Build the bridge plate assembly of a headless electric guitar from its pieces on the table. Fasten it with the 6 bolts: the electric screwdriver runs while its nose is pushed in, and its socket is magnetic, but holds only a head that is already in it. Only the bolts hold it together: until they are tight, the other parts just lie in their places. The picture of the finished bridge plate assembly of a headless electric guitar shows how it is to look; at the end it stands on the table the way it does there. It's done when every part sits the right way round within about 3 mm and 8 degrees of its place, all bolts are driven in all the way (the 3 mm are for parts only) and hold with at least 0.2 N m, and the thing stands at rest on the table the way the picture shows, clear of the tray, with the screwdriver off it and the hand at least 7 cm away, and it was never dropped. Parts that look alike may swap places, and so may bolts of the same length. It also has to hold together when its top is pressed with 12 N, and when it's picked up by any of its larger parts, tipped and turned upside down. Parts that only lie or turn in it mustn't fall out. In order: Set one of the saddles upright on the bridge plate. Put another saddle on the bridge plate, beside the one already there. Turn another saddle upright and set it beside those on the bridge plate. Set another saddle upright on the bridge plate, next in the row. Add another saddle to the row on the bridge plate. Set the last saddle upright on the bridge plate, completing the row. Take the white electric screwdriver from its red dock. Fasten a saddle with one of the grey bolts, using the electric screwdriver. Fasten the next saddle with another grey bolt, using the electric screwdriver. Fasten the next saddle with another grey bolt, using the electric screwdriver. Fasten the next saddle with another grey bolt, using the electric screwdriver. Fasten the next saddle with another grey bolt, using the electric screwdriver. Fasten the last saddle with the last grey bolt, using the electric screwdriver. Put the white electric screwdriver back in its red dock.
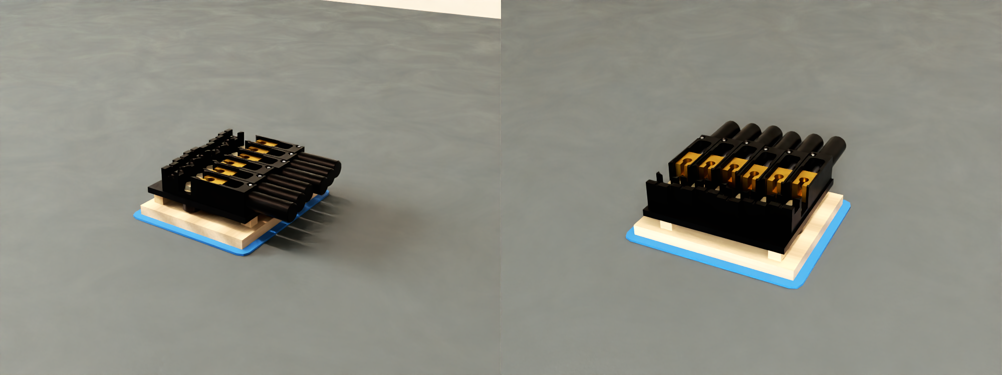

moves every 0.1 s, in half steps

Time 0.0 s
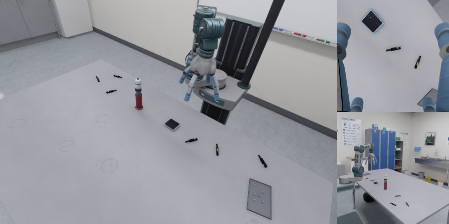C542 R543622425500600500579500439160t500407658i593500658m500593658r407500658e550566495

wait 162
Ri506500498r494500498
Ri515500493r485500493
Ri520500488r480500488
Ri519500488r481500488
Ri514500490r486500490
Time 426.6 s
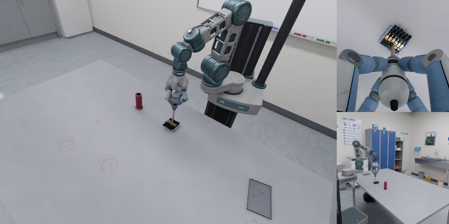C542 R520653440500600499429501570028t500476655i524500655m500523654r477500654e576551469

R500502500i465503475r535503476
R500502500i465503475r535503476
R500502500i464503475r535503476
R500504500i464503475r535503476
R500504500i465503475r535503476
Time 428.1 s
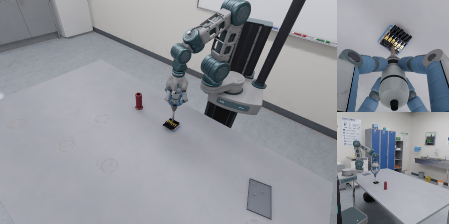C542 R520655440500600499429501570028t500476655i524500655m500523654r477500654e575551469

Ri464503475r535503476
R500500500i464503475r535503476
R500504500i464503475r535503476
R500506500i464503475r535503476
R501508501i464503475r535503476
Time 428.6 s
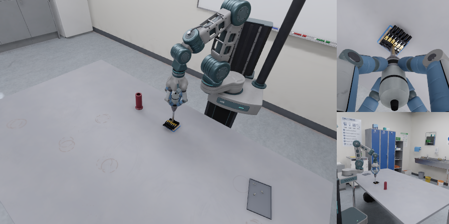C542 R520655440500600499429501570028t500476655i524500655m500523654r477500654e574551469

Ri464503475r535503476
Ri464503475r535503476
R500504500i464503475r535503476
Ri464503475r535503476
R500506500i464503475r535503476
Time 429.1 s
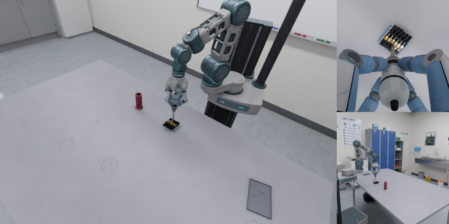C542 R520655440500600499429501570028t500476655i524500655m500523654r477500654e574551469

Ri464503475r535503476
Ri464503475r535503476
Ri464503475r535503476
Ri464503475r535503476
Ri464503475r535503476
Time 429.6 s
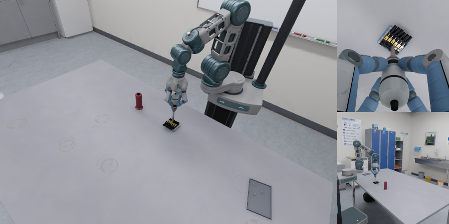C542 R520655440500600499429501570028t500476655i524500655m500523654r477500654e574551468

Ri464503475r535503476
Ri464503475r534503476
R500506500i464503475r534503477
Ri464503475r534503477
Ri464503475r534503477
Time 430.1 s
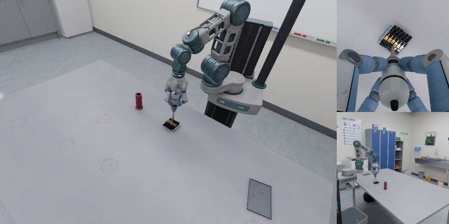C542 R520656440500600499429501570028t500476655i524500655m500523654r477500654e574551468

Ri464503475r534503477
Ri464503475r534503477
Ri464503475r534503477
Ri464503475r534503477
Ri464503475r534503477
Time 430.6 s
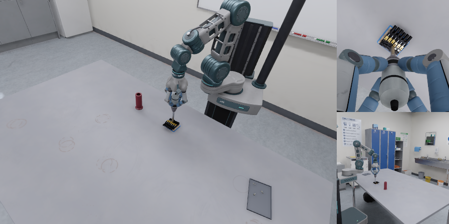C542 R520656440500600499429501570028t500476655i524500655m500523654r477500654e574551468

Ri464503475r534503477
Ri464503475r534503477
R500506500i464503475r534503477
Ri464503475r534503477
Ri464503475r534503477
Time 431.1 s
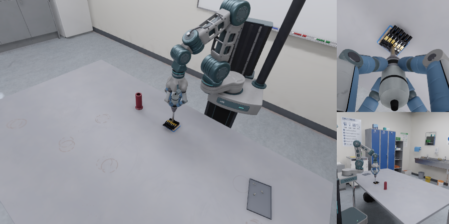C542 R520656440500600499429501570028t500476655i524500655m500523654r477500654e574551468

Ri464503475r534503477
Ri464503475r534503477
Ri464503475r534503477
Ri464503475r534503477
Ri464503475r534503477
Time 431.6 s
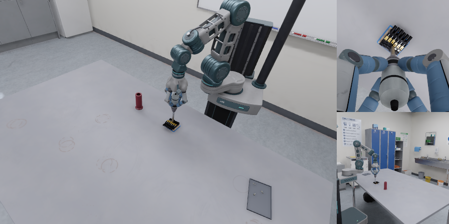C542 R520656440500600499429501570028t500476655i524500655m500523654r477500654e574551468

Ri464503475r534503477
R500506500i464503475r534503477
Ri464503475r534503477
Ri464503475r534503477
Ri464503475r534503477
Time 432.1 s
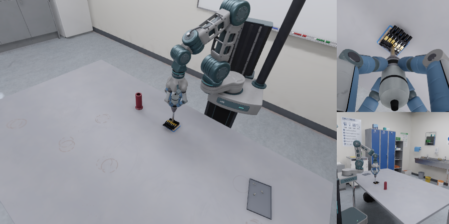C542 R520656440500600499429501570028t500476655i524500655m500523654r477500654e574551468

Ri464503475r534503477
Ri464503475r534503477
Ri464503475r534503477
Ri464503475r534503477
Ri464503475r534503477
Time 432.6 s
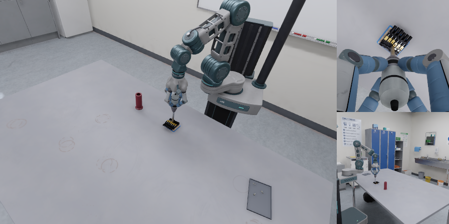C542 R520656440500600499429501570028t500476655i524500655m500523654r477500654e574551468

Ri464503475r534503477
Ri464503475r534503477
Ri464503475r534503477
Ri464503475r534503477
Ri464503475r534503477
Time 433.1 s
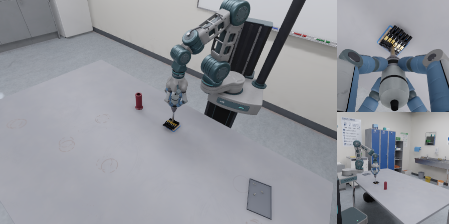C542 R520656440500600499429501570028t500476655i524500655m500523654r477500654e574551468

Ri464503475r534503477
R501504501i464503475r534503477
R501500501i464503475r534503477
R500498500i464503475r534503477
R500498500i464503475r534503477
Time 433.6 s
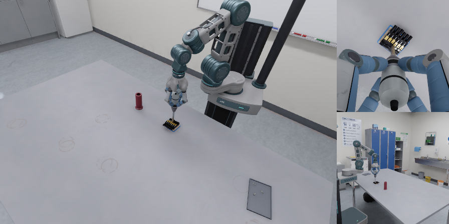C542 R520656440500600499429501570028t500476655i524500655m500523654r477500654e574551468

R500498500i464503475r534503477
R500498500i464503475r534503477
Ri464503475r534503477
R500496500i464503475r534503477
Ri464503475r534503477
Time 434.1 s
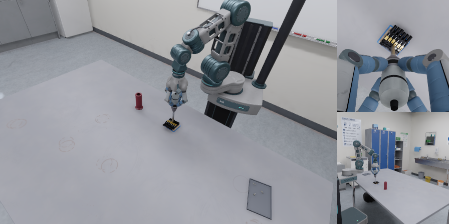C542 R520655440500600499429501570028t500476655i524500655m500523654r477500654e574551469

Ri464503475r534503477
R500494500i464503475r534503477
Ri464503475r534503477
R500494500i464503475r534503477
Ri464503475r534503477
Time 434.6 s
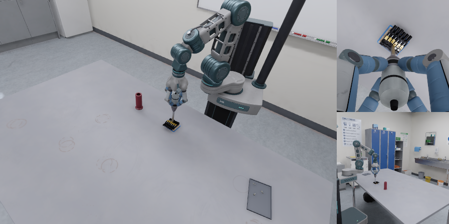C542 R520655440500600499429501570028t500476655i524500655m500523654r477500654e575551469

R500496500i464503475r534503477
R500494500i464503475r534503477
R500494500i464503475m501468480r534503477
R500496500i464503475m501468480r534503477
Ri464503475r534503477
Ri464503475r534503478
